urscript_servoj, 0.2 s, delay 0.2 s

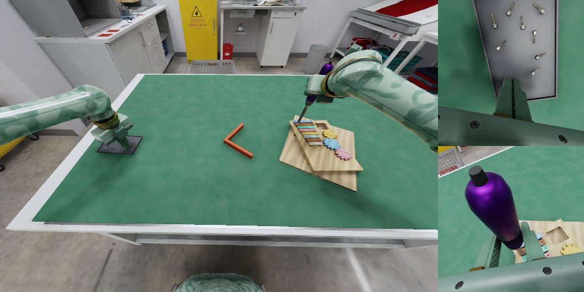R joints 87 53 -63 102 65 -91 -93, 693 -337 182, 75 -19 -63, -25 -97 0, 31. L joints 100 54 -96 84 114 -94 123, 585 365 15, 2 3 -100, 90 -44 0, 2. Torso joints 188. Base. Head 0 50. Camera 214 0 455, 65 0 -76, 0 -100 0
servoj([1.5182, 0.9306, -1.1019, 1.7871, 1.1277, -1.5936, -1.6250]) # right
rq_move(184) # right
servoj([1.7478, 0.9427, -1.6837, 1.4663, 1.9921, -1.6442, 2.1447]) # left
rq_move(251) # left
set_torso([0.188])
set_base([0.000, 0.000, 0.0000])
set_head([0.0006, 0.8666])

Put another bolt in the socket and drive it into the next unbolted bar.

servoj([1.5101, 0.9281, -1.1046, 1.7853, 1.1143, -1.5847, -1.6232]) # right
rq_move(254) # right
servoj([1.8035, 0.9457, -1.6789, 1.4881, 2.0465, -1.7142, 2.1870]) # left
rq_move(255) # left
set_base([0.000, 0.000, -0.0001])
